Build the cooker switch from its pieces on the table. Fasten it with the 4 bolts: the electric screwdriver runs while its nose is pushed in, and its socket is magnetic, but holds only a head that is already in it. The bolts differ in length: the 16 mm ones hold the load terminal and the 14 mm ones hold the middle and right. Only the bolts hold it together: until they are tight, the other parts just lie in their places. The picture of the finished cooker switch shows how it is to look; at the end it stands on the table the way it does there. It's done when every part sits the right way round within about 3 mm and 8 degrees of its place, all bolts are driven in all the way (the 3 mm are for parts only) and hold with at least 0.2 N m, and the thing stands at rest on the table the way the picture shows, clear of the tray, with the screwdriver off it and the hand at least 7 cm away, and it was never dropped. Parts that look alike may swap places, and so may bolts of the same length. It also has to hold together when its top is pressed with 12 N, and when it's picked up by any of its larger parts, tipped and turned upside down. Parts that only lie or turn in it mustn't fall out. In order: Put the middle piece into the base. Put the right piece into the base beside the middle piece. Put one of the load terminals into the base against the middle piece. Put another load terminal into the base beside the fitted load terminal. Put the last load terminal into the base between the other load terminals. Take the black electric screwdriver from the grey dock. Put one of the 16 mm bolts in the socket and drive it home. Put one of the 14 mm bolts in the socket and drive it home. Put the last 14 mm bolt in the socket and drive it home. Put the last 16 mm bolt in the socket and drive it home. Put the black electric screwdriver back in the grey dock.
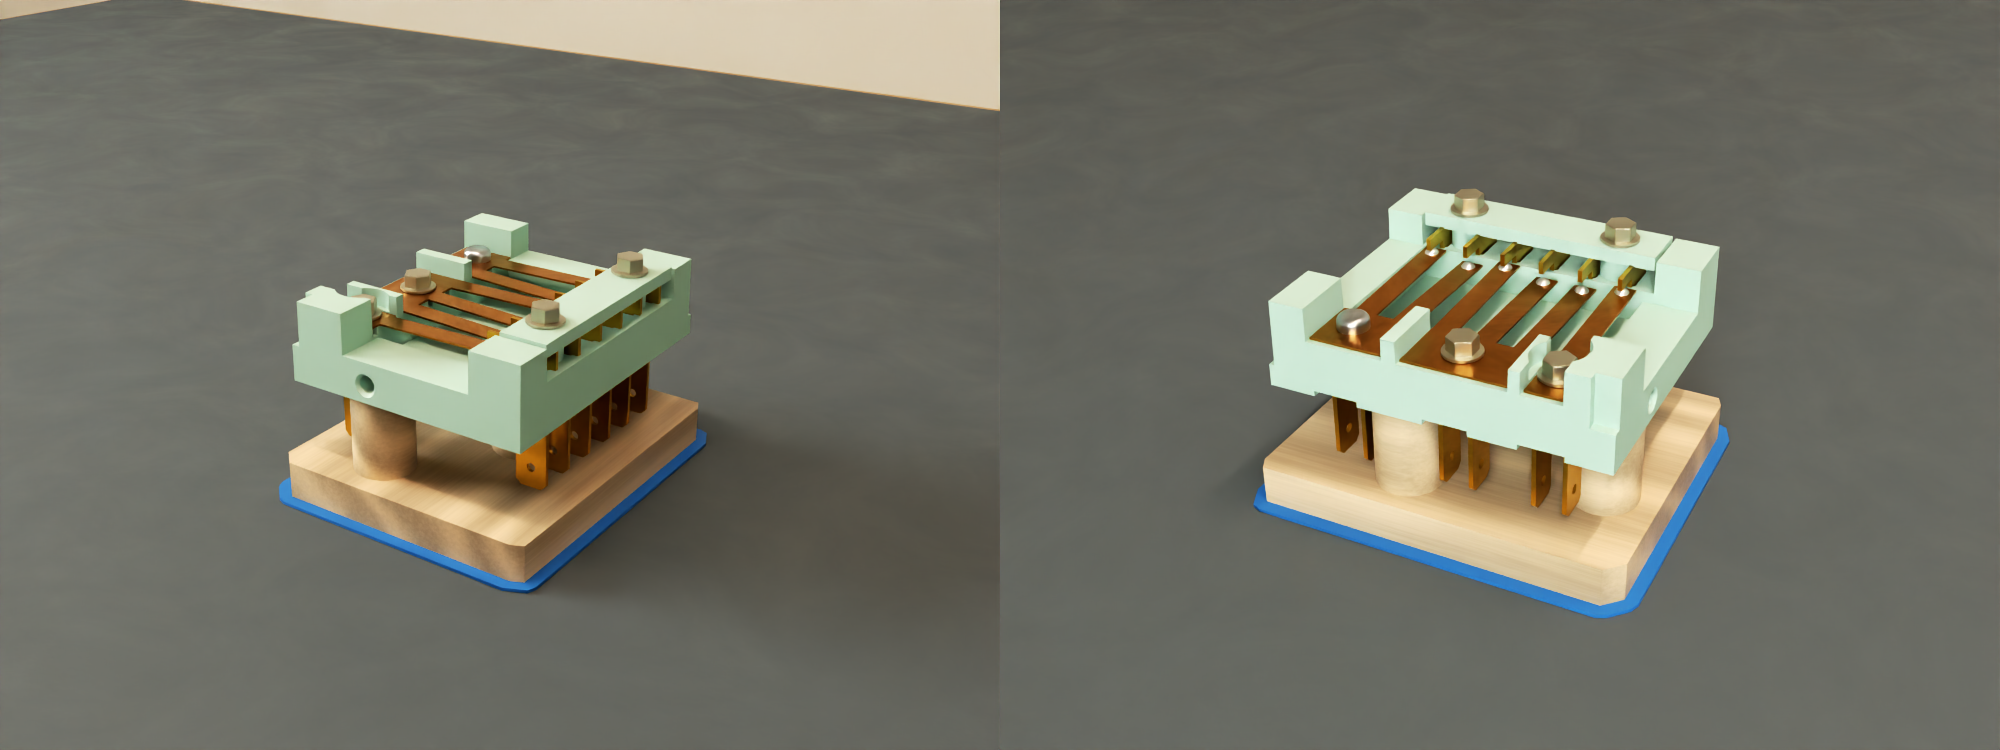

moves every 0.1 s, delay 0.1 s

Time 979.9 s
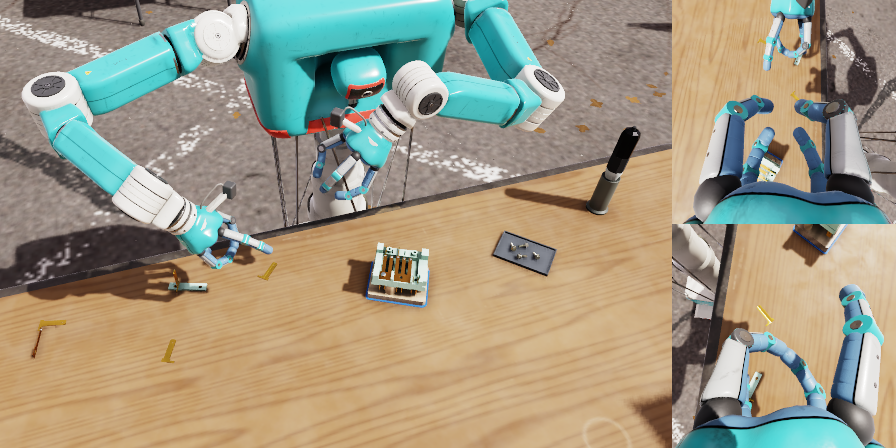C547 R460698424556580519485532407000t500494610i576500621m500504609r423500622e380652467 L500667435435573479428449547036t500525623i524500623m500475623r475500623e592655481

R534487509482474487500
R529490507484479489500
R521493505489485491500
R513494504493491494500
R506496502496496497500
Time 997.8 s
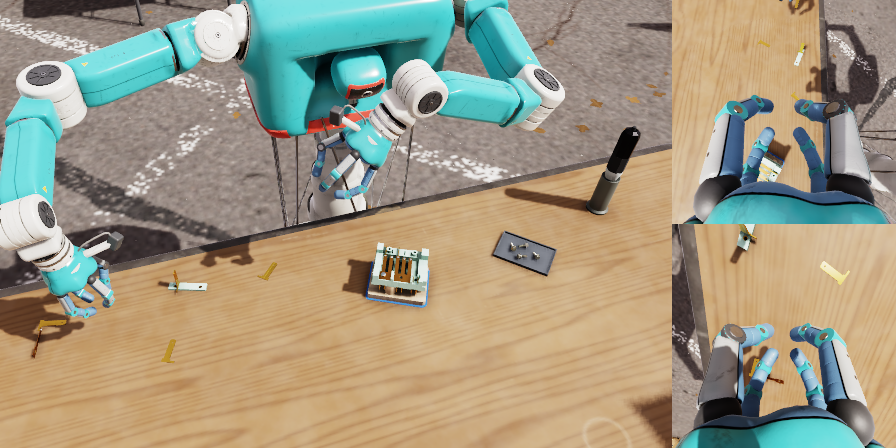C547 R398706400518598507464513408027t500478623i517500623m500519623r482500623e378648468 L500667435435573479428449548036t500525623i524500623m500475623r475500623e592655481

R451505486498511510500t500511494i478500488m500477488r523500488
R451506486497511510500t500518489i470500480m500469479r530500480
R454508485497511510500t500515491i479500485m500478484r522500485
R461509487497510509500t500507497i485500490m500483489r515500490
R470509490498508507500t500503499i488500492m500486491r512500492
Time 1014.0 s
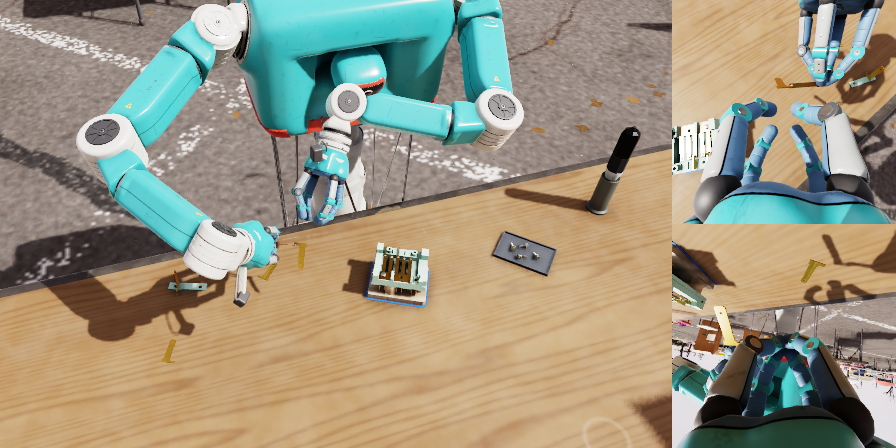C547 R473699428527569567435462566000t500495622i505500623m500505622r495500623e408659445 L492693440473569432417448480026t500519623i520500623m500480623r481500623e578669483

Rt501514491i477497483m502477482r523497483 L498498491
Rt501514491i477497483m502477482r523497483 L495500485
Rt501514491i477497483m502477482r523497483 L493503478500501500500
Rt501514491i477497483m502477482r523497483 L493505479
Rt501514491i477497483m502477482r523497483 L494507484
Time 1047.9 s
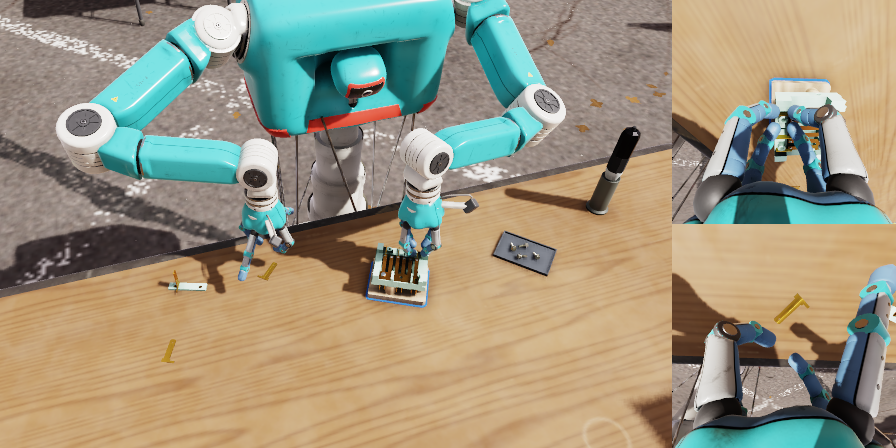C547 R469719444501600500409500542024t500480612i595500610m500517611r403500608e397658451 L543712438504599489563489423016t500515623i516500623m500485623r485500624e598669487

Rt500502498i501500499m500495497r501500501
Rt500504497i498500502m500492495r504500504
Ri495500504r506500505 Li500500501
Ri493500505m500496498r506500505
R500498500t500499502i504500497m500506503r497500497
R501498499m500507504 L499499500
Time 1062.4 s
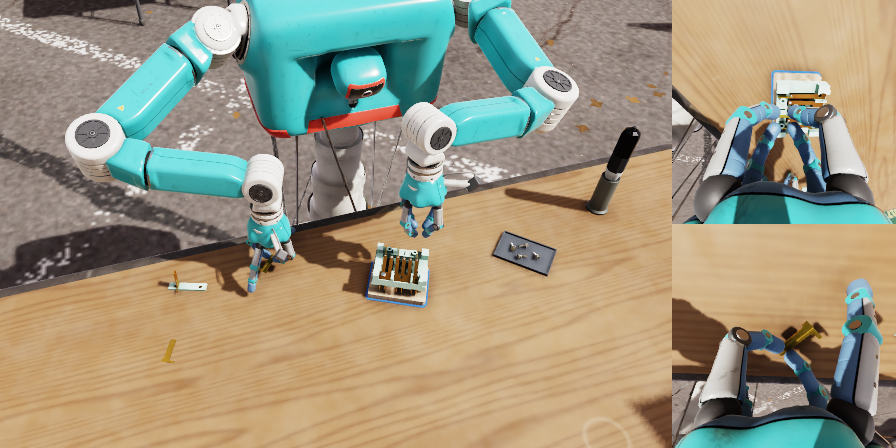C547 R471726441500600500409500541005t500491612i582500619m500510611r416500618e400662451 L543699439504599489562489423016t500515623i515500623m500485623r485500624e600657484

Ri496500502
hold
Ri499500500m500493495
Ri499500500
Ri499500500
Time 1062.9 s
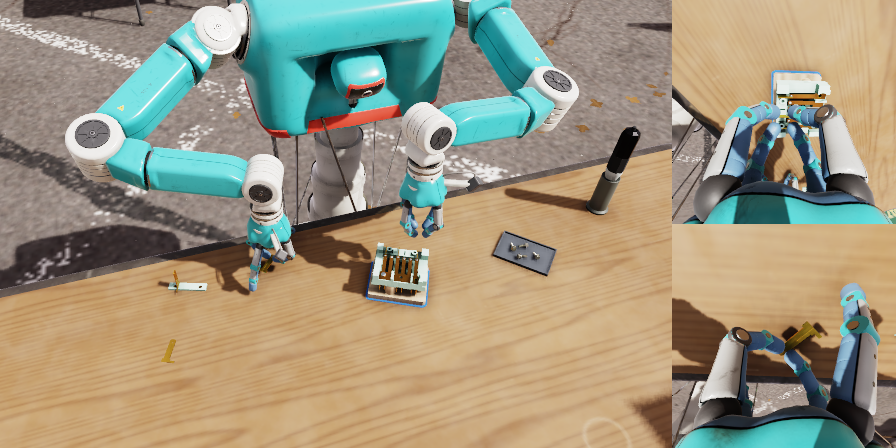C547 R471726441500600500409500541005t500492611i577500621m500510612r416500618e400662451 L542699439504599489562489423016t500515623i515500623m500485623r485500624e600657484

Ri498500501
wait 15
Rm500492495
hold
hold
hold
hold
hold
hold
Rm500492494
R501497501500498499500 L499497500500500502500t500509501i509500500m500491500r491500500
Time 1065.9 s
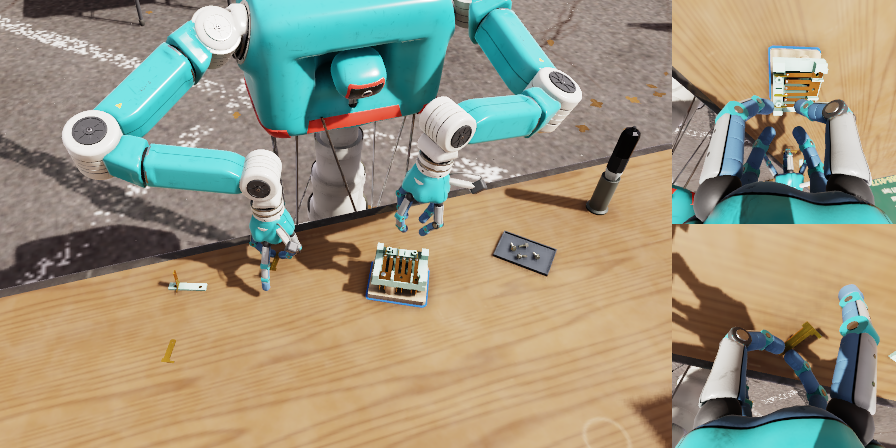C547 R475722441510600498402510519005t500491611i575500622m500510612r416500618e399661451 L538693438480598495561508421035t500524623i524500623m500476623r476500624e602658485

R519484498492466486500 L481470494507503533500
R519483498490466487500 L482474494506503530500
R519483498488466487500 L485479496505503523500
R519483498486467487500 L490485498503501515500
R518484499484468487500 L494490499502500509500
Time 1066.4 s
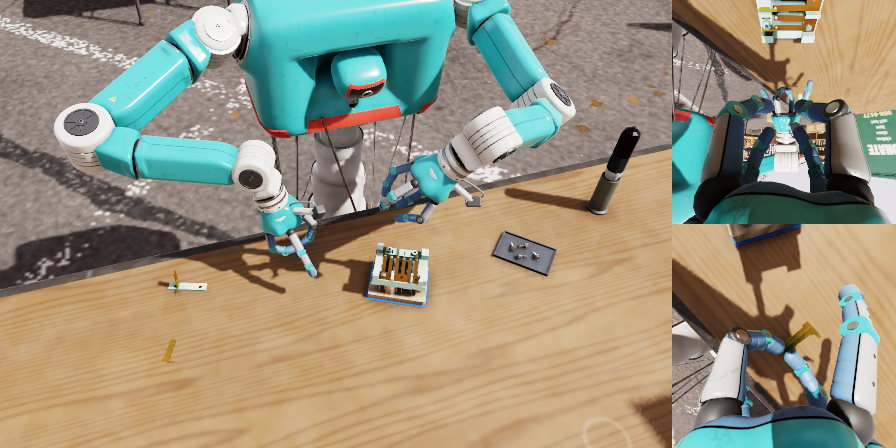C547 R487714439536593495416530454005t500491611i575500622m500510612r416500618e396658452 L528679435434575508542545421036t500524623i525500623m500476623r476500624e602665486

R519483499483469487500
R520483498481469488500 L499498501500500501500
R520483497479470488500e499496500
R518484498479474489500
R515486498480478490500
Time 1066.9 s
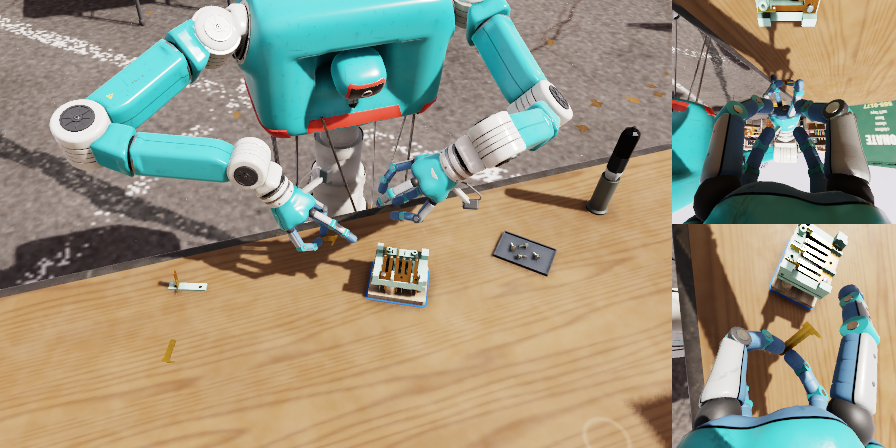C547 R497707438558581493459522412005t500491611i575500622m500510612r416500618e395657453 L527678434430571508539548422036t500524623i525500623m500476623r476500624e601666487

R512490500484483492500 L500498501
R508493500489488494500
R504495500493493497500t500504497
hold
R500498501
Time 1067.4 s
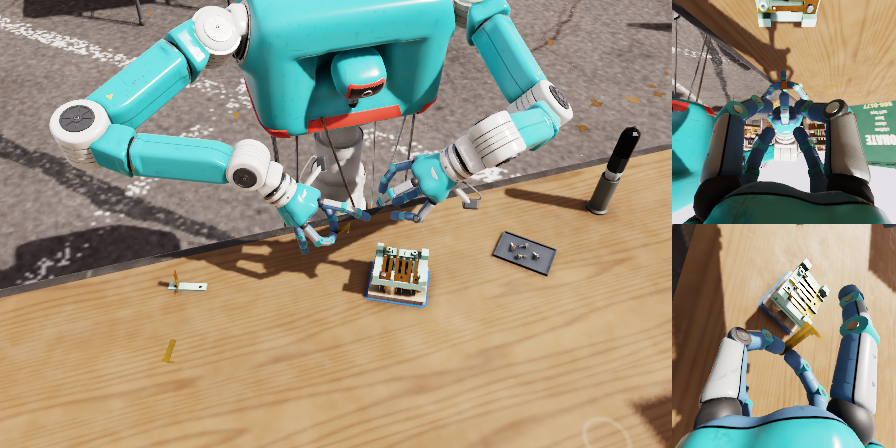C547 R503702437571570492487501401005t500491611i575500622m500510612r416500618e394658454 L527678434430571508539548422036t500524623i525500623m500476623r476500624e601666487

hold
Rt500505497
hold
hold
Rt500505496
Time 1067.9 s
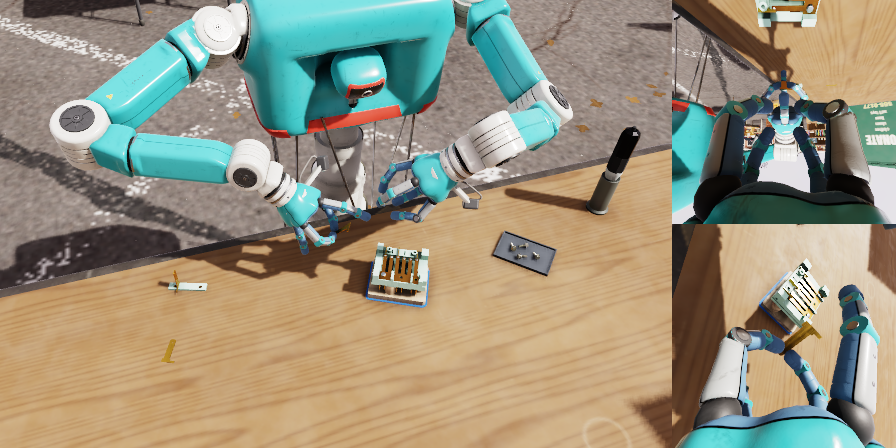C547 R503702437571570491488500401005t500491612i575500622m500510611r416500618e394658454 L527678434430571508539548422036t500524623i525500623m500476623r476500624e601666487

Rm500493495
hold
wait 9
Rm500493496
hold
hold
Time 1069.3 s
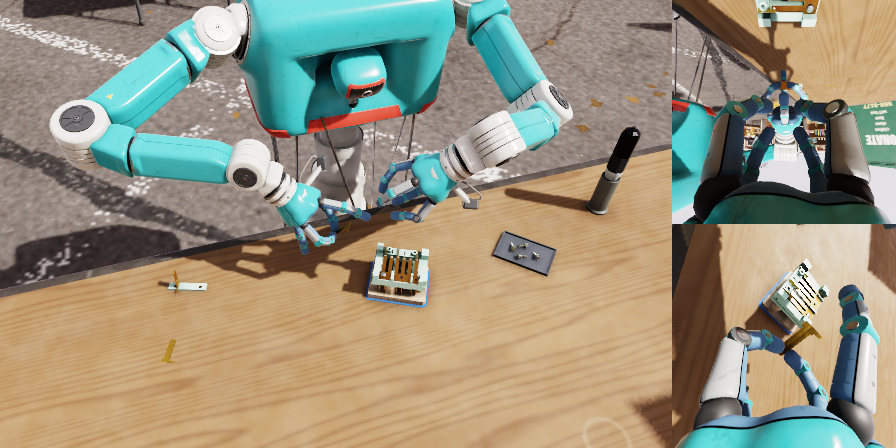C547 R503702437571570491488500401005t500491612i575500622m500510611r416500618e394658454 L527678434430571508539548422036t500524623i525500623m500476623r476500624e601666487

hold
Rm500493495
hold
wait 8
L497501501500501500500
L493505502499501500500
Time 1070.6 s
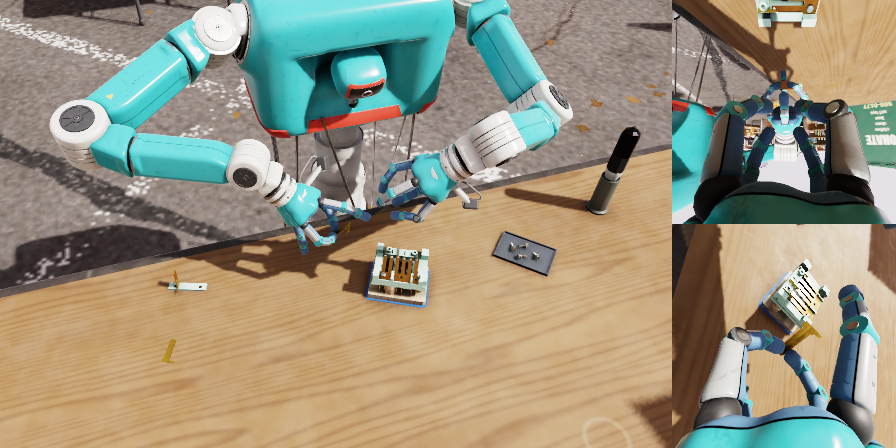C547 R503702437571570491488500401005t500491612i575500622m500510612r416500618e394658454 L527678434430571508539548422036t500524623i525500623m500476623r476500624e601666487

L486511502498502500500
L481516503498502500500
L479518503498502500500
L478519502498503500500
L480519502
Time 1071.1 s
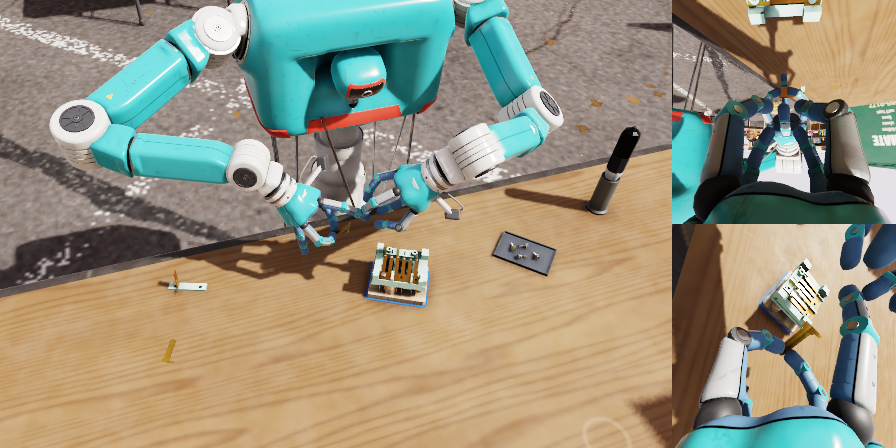C547 R503702437571570491488500401005t500491612i575500622m500510612r416500618e394658454 L519685435430571509536546419036t500524623i525500623m500476623r476500624e597670486

L481518503499501500500
L486513503
L490509502
L494505502
L497502502
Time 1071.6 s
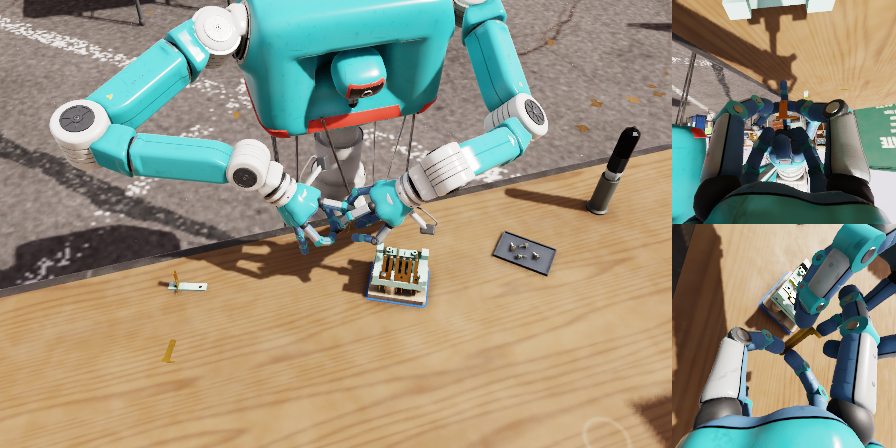C547 R503702437571570491488500401005t500491612i575500622m500510612r416500618e394658454 L510694436430571510535545418036t500524623i525500623m500476623r476500624e591674486

L499499501
hold
hold
Lt500497500i496500500m500503500r504500500
Lt500496500i495500500m500505500r506500499
Lt500496500i495500500
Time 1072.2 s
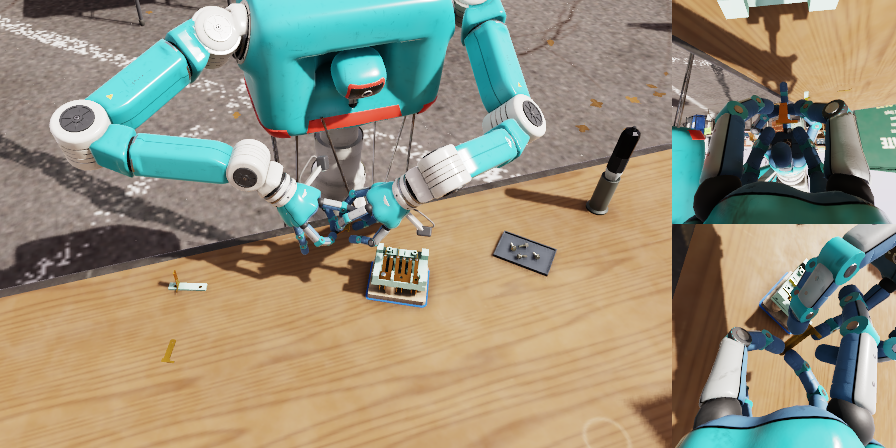C547 R503702437571570491488500401005t500491612i575500622m500510612r416500618e394658454 L509695436430571509535545418033t500523623i523500623m500477623r477500624e590674486

Lt500496500i494500500m500505500r506500500
Lt500496500i494500500m500505500r505500500
Lt500496500i494500500m500505500r505500500
Lt500496500i494500500m500505500r505500500
Lt500496501i494500500m500505500r505500500
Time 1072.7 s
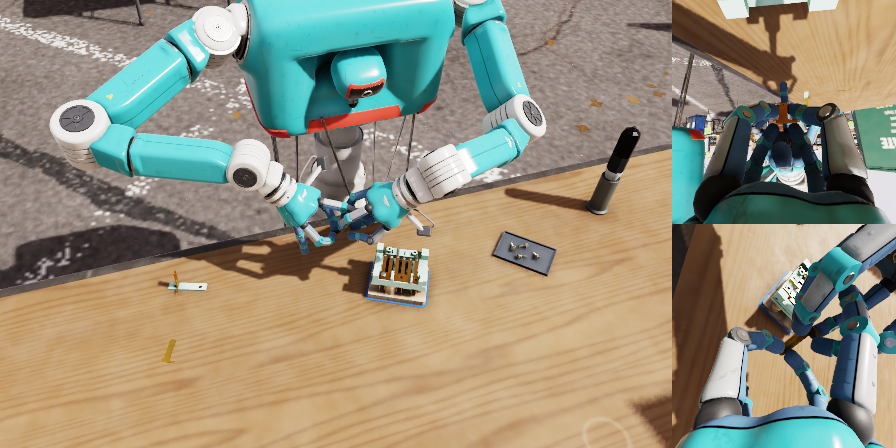C547 R503702437571570491488500401005t500491612i575500622m500510612r416500618e394658454 L509695436430571509535545418020t500517623i515500624m500484623r485500623e590674486

Lt500496501i494500500m500505500r505500500
Lt500495500i494500500m500505500r506500500
Lt500494500i494500500m500506500r506500500
Lt500494500i493500500m500506500r506500500
Lt500494499i496500499m500506499r506500499
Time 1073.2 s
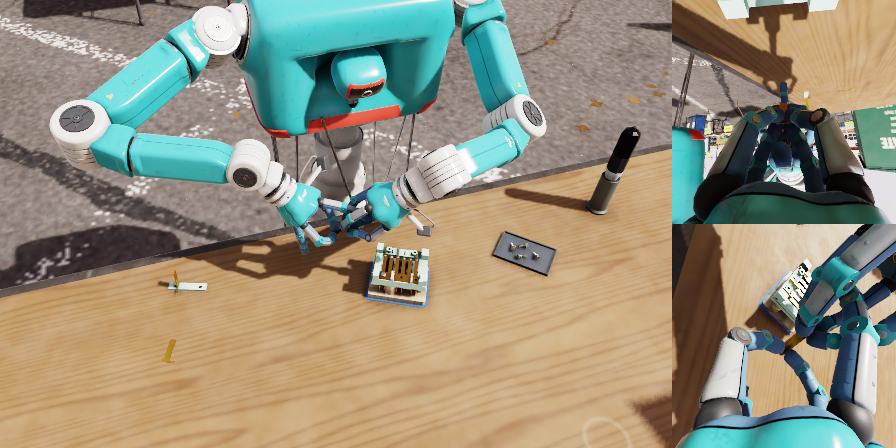C547 R503702437571570491488500401005t500491612i575500622m500510612r416500618e394658454 L510695436430571509535545418007t500510624i508500624m500490624r491500624e590674486

Lt500495497i492500495m500507496r507500496
Lt500487491i479500485m500520486r520500486
Lt500479484i469500473m500530475r530500474
Lt500478483i467500470m500531473r532500471
Lm500529475r530500473
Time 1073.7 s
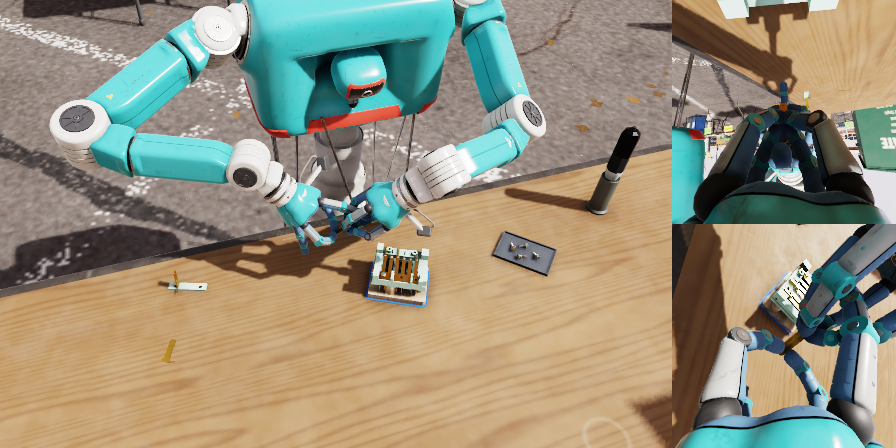C547 R503702437571570491488500401005t500491612i575500622m500510611r416500618e394658454 L509695436430571509535545418000t500507622i506500623m500494622r495500622e590674486

Li468500471r530500474
Li468500472
Lt500480485
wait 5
Lt500481486
hold
hold
hold
hold
Li468500471
hold
hold
hold
hold
Lm501529476
Lm501529476
Lm501529476
Lm501529476
Lm501529476
Lm501529476
Lm501529476
Lm501529476
Lm501529476
Lm501529476
Lm501529476
Lm501529476
Li467500470m501529476
Lm501529476
Lm501529476
Lm501529476
Lm501529476
Lm501529476
Lm501529476
Lm501529476
Lm501529476
Lm501529476
Lm501529476
Lm501529476
Lm501529476
Rt500505495 Lm501529476
Rm500494496 Lm501529476
Lm501528476
Lm501528476
Rm500493496 Lm501528476
Rt500505496 L500498501m501528476
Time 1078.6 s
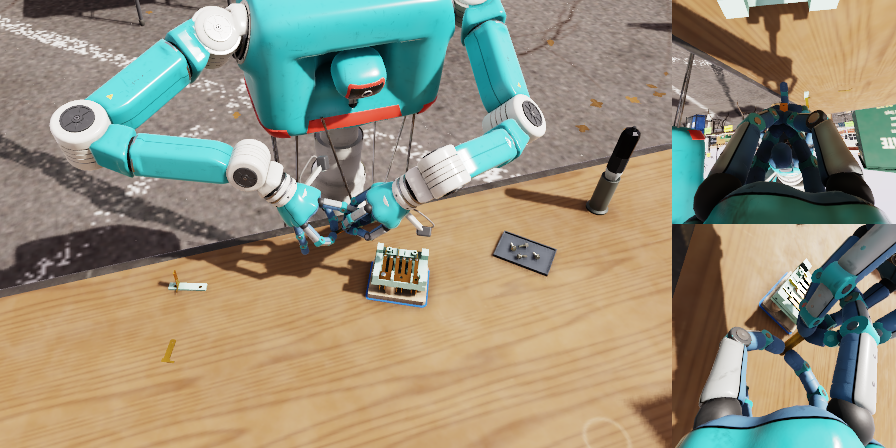C547 R503702437571570491488500401005t500492611i575500622m500510612r416500618e394658454 L509695436430571510535545418000t500506622i505500623m500494622r495500622e590674486

Lm501528476
Rt500501500m500494496 Lm501528476
Rt500501501m500494496 Lm501528476
Lt501482487i467500469m502528476
Lt501482487m502528476
Rt500501500m500494496 Lt501482487m502528476r530500473
Lt501482487m502528476
Rm500493496 Lt501482487m502528476
Lt501482487m502528476
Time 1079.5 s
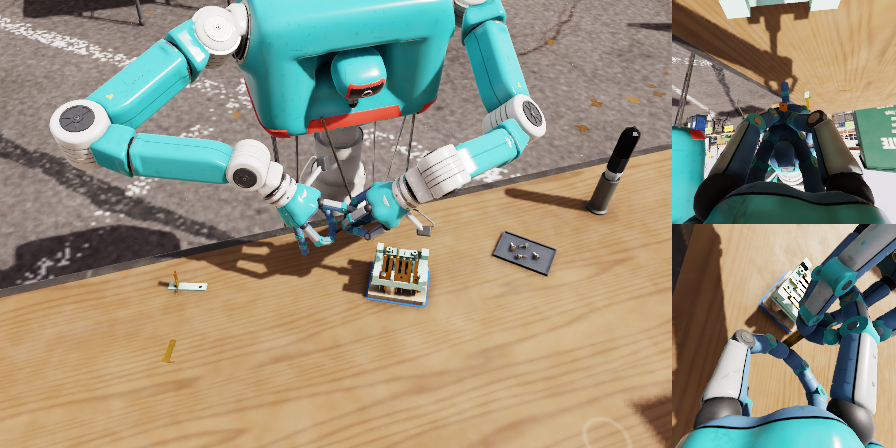C547 R503702437570570491488500401000t500497609i575500622m500508611r416500618e394658454 L509695436430571510534545418000t500506622i505500623m500494622r495500622e590674486

Lt501482487m502528476
Rt500502499 Lt501482487m502528476
Lt501482487m502528476
Lt501482487m502528476
Rm500493495 Lt501482487m502528476
Lt501482487m502528476
Lt501482487m502528476
Rt500498501i506500497m500497497r496500497 Lt501482487m502528477
Rt500491502i514500492m500504499r493500495 Lt501482487m502528477
Rt500487503i515500491m500508500r488500491 Lt501482487m502528477
Rt500489501m500509500r489500491 Lt501482487m502528476
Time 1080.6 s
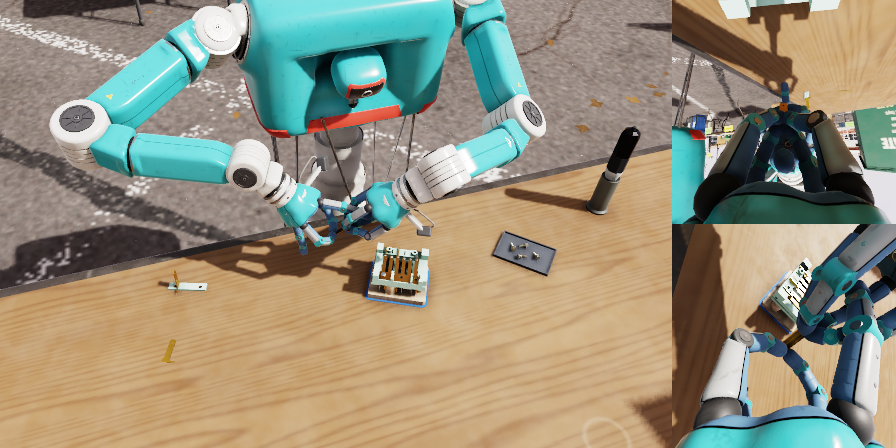C547 R503702437570570491488500401004t500492610i583500618m500509611r413500616e394658454 L509695436430571510534545418000t500506622i505500623m500494622r495500622e590674486

Ri511500492m500507500r493500494 Lt501482487m502528476
Rt500498500m500503500 Lt501482487m502528477
Rr497500497 Lt501482487m502528477
Lt501482487m502528476
R498496501 Lt501482487m502528476
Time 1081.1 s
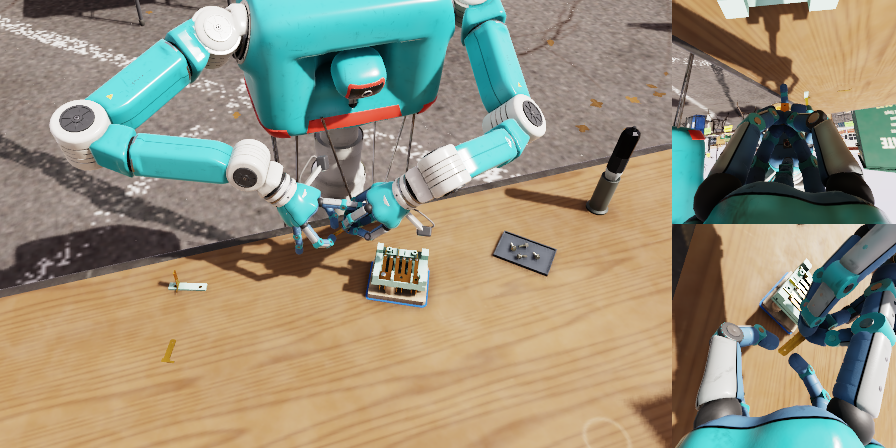C547 R503702437571570491488500401019t500484611i596500609m500517611r407500611e394658454 L509695436430571509535545418000t500506622i505500623m500494622r495500622e590674486

R495493501r498500498 Lt501482487m502528476
R490488502 Lt501482488m502528477
R485485503r498500498 Lt501482488m502528477
R482482502r498500498 Lt501482488m502528477
R479481501502501501500r498500498 Lt501482487i466500468m502528477
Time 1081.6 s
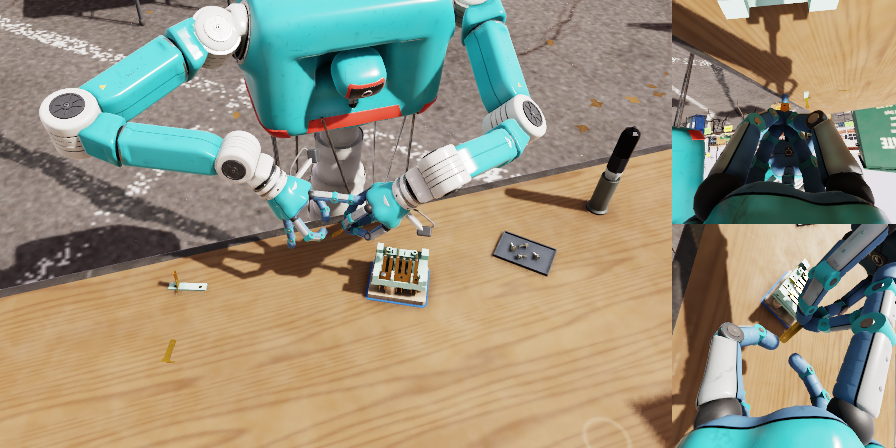C547 R498697438570570491488500401019t500484611i596500609m500517611r408500613e390653456 L509695436430571509535545418000t500506622i505500623m500494622r495500622e590674486

R475485496505505503500r498500498 Lt501482487m502528477
R471492491509509505500 Lt501482487m502528477
R466501484513514507500r496500497 L504498501499500496500t501482487m502528477e500499500
R462508479516518509500 L510499502499500491500t501482487m502528477
R459513476518521512500r496500497 L518499503499499485500t501482487m502528477
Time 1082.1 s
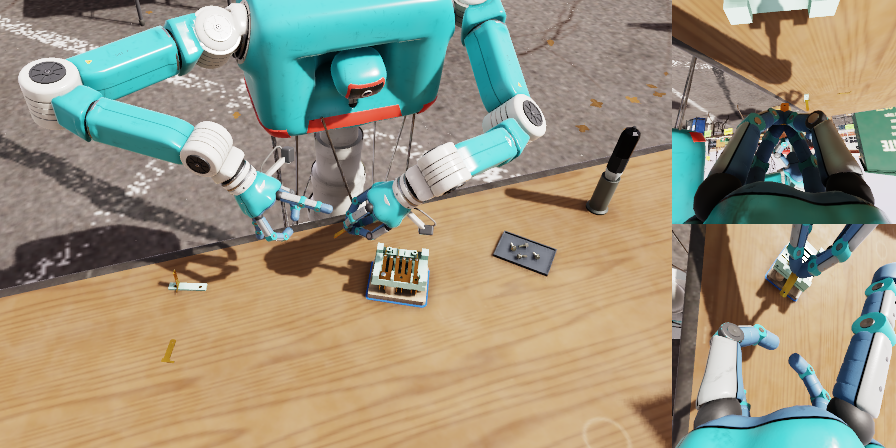C547 R482694432562578492470514406019t500484611i596500609m500517611r409500613e383643463 L511695436433574509536543417000t500506622i505500623m500494622r495500622e590674486

R458515474518524513500r497500497 L526500503498498478500t501482487m502528477
R458514472516526513500r497500497 L533500504497498472500t501482487m502528477
R457514471515527513500r497500497 L536501505497498469500t501482487m502528477
R456515472514527514500r498500498 L534503504497498470500t501482487m502528477
R457515472512528514500 L530506503497498474500t501482487m502528477
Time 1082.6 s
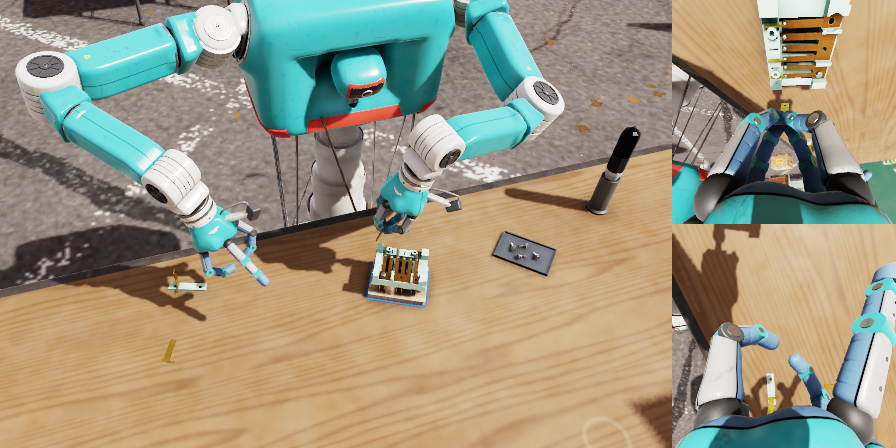C547 R458703417539592495427528438019t500484611i596500609m500517611r407500611e382641464 L528698438474597503554517418000t500506622i505500623m500494622r495500622e595663484

R458515472510528514500e507500492 L521508503498498481500t501482487m502528477
R458514472508529514500r498500498 L513508503498499488500t501482487m502528477e498498499
R459515474506528514500r498500498 L506506502499500494500t501482487m502528477
R461516477505526513500r498500498 L501505501t501482487m502528477
R468513480503522511500 L499501500t501482487m502528477
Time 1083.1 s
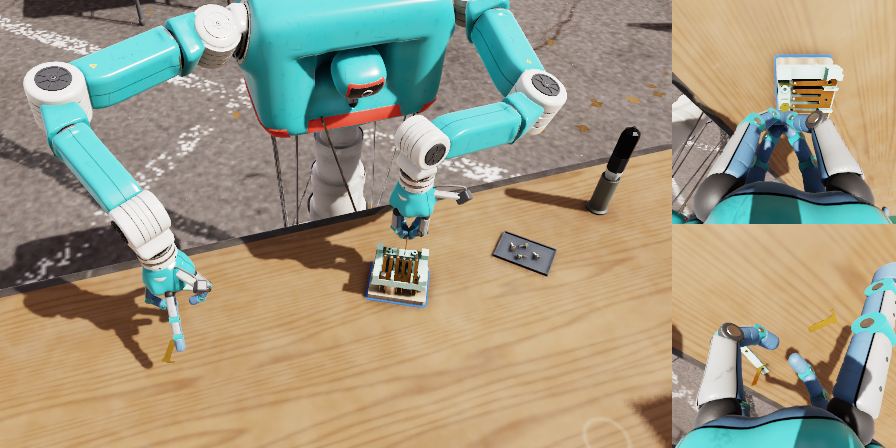C547 R435713402512599498401512489019t500484611i596500609m500517611r409500613e386643460 L537702439500600500558500419000t500506622i505500623m500494622r495500622e595658483

R475512485502516509500 Lt501482487m502528477
R485509491501510506500 Lt501482487m502528477
R494507496 Lt501482487m502528477
R498503499499501501500 Lt501482487m502528477
Lt501482487m502528477
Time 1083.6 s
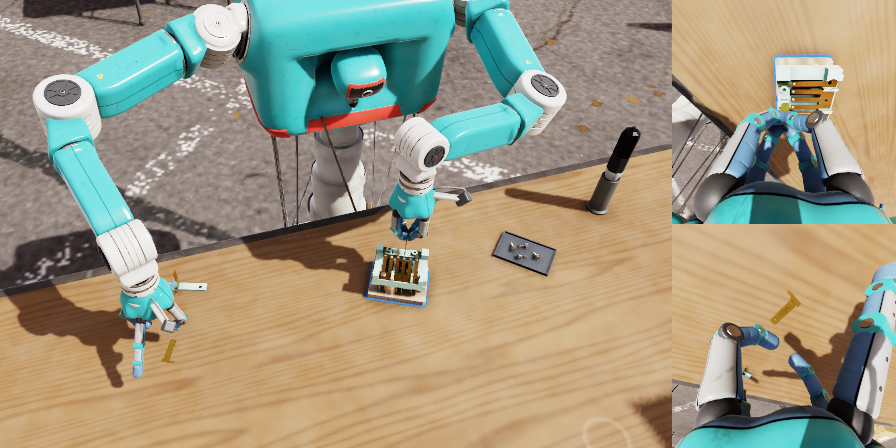C547 R425719395500600500401500511019t500484611i596500609m500517611r410500614e389647456 L537703439500600500558500419000t500506622i505500623m500494622r495500622e594658482

Lt501482487m502528477
R500498501500500500500 Lt501482487m502528477
Lt501482488m502528478
Lt501482488m502528478
R500498501 Lt501482488m502528478
Lt501482487m502528477r531500473
R500498501 Lt501482487m503528477
Lt501482487m503528478
Lt501482487m503528478
Lt501482487m503528478
Lt501482487m503528477
Lt501482487m503528477
Lt501482487m503528477
Lt501482487m503528477
Lt501482487m503528477
Lt501482487m503528477
Lt501482487m503528477
Lt501482487m503528477
Lt501482487m503528477
Lt501482487m503528477
Lt501482487m503528477
Lt501482487m503527477
Lt501482487m503527477
Lt501482487m503528477
Lt501482487m503527477
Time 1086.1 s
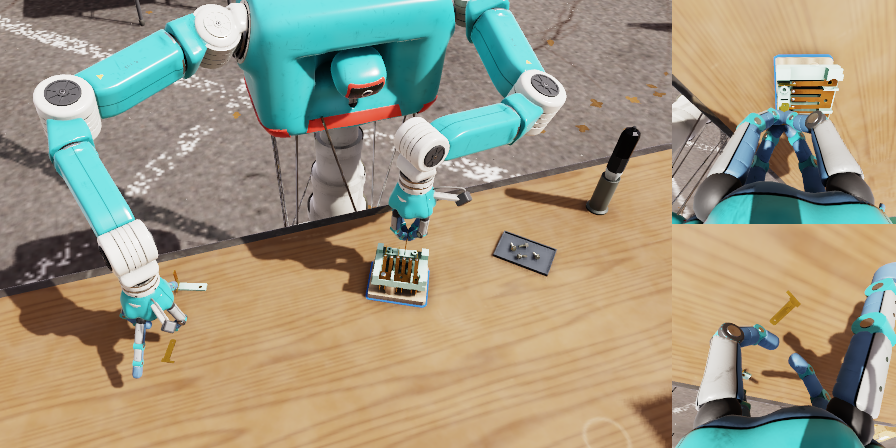C547 R425719396500600500401500511019t500484611i596500609m500517611r410500614e389647456 L537703439499600500558500419000t500506622i505500623m500494622r495500622e594658482

Lt501482487m503527477
Lt501482487m503527477
Lt501482487m503527477
Lt501482487m503527477
Lt501482487m503527477
Lt501482487m503527477r531499472
Lt501482487m503527477
L500499501501500499500t501482487m503527477
L501502501503500499500t501482487m503527477
L501505500504500499500t501482487m503527477
L501504500t501482487m503527477
L501501500t501482487m503527477
L501500500t501482487m503527477
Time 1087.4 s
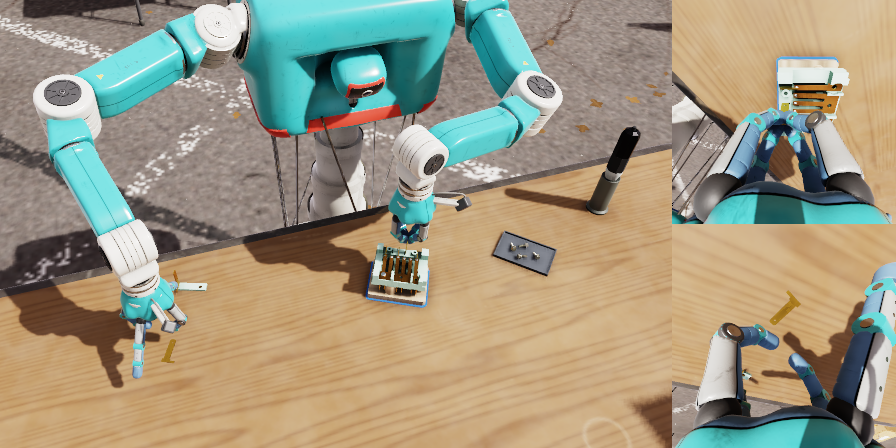C547 R425719395500600500401500511019t500484611i596500609m500517611r410500614e389647456 L537705439501600504558503419000t500506622i505500623m500494622r495500622e593659482

L500500500t501482487m503527477
L499500501t501482487m503527477
Lt501482487m503527477
L498499501t501482487i466500467m503527477
L498499501t501482487m503527478
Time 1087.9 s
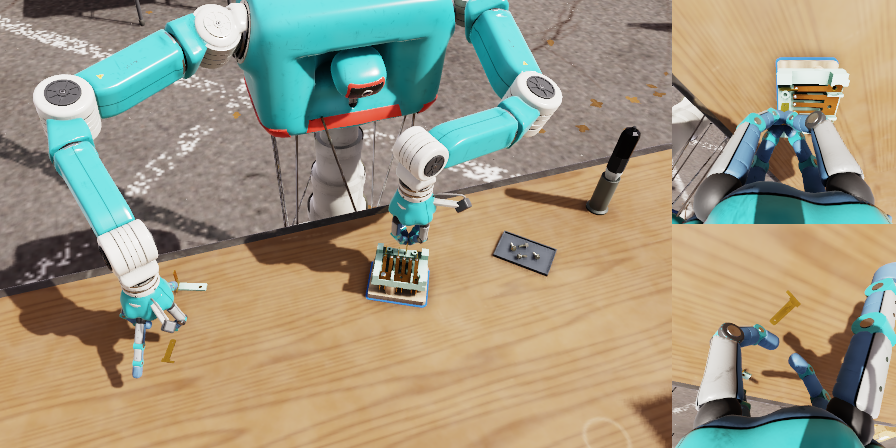C547 R425719396500600500401500511019t500484611i596500609m500517611r410500614e389647456 L538706438501600504558503419000t500506622i505500623m500494622r495500622e593659482

L498499501t501482487m503527478
L498500501t501482487m503527478
L498500501t501482487m503527478
Lt501482487m503527478
Lt501482487m503527478
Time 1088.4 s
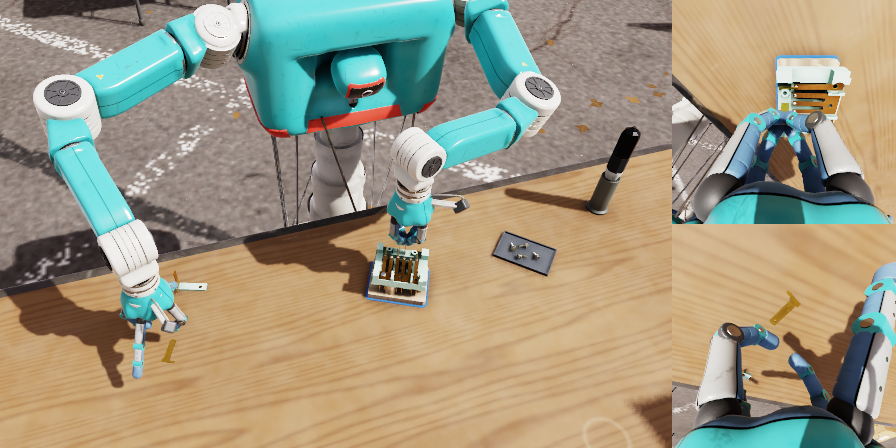C547 R425719396500600500401500511019t500484611i596500609m500517611r410500614e389647456 L537706439501600504558503419000t500506622i505500623m500494622r495500622e592659482

L499499501t501482487m503527478
L500499501t501482487m503527478
L501499501t501482487m503527478
Lt501482487m503527478
Lt501482487m503527478
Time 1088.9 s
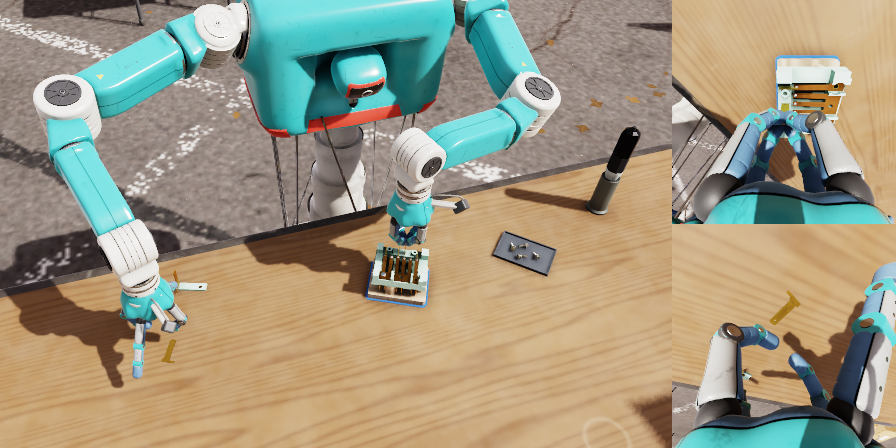C547 R425719396500600500401500511019t500484611i596500609m500517611r410500614e389647456 L537707439501600504558503419000t500506622i505500623m500494622r495500622e592660482

Lt501482487m503527478
Lt501482487m503527478
Lt501482487m503527478
Lt501482487m503527478
Lt501482487m503527478
Lt501482487m503527478
Lt501482487m503527478
Lt501482487m503527478
Lt501482487m503527478
Lt501482487m503527478
Lt501482487m503527478
Lt501482487m503527478
Lt501482487m503527478
Lt501482487m503527478
Lt501482487m503527478
Lt501482487m503527478
Lt501482487m503527478
Lt501482487m503527478
Lt501482487m503527478
Lt501482487m503527478
Lt501482487m503527478
Lt501482487m503527478
Lt501482487m503527478
Lt501482487m503527478
Lt501482487m503527478
Lt501482487m503527478
Lt501482487m503527478
Lt501482487m503527478
Lt501482487m503527478
Lt501482487m503527478
L501500500500501501500t501482487m503527478
L501502500t501482487m503527478
L501504501t501482487m503527478
L500506501t501482487m503527478
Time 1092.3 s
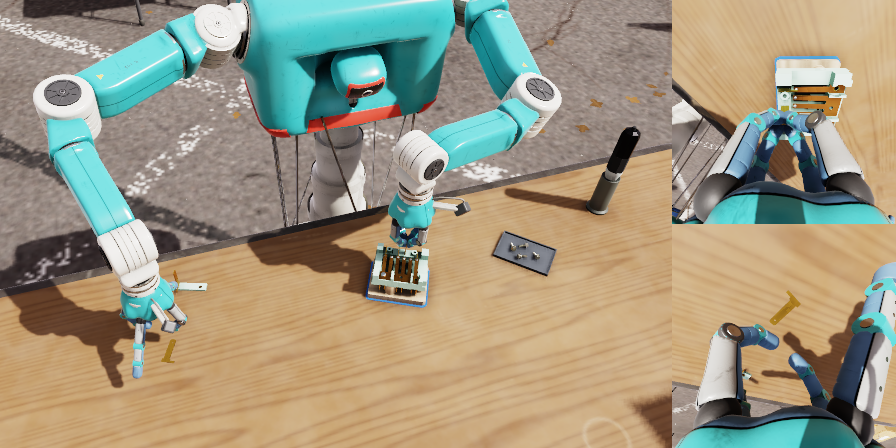C547 R425719396500600500401500511019t500484611i596500609m500517611r410500614e389647456 L537708438500600504557504418000t500506622i505500623m500494622r495500622e593660482

L500507500t501482487m503527478
L501507500t501482487m503527478
L500506501t501482487m503527478
L500505501t501482487m503527478
L500503501t501482487m503527478
